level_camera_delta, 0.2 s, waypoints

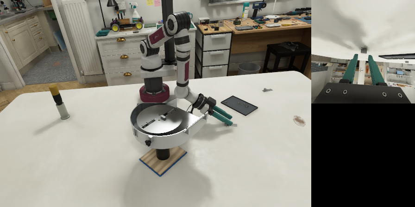R 273 585 701, 81 54 -22, 25 1 97, 32. Camera 613, -5 56 83, 100 9 0

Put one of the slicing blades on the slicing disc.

R500498500500500502500
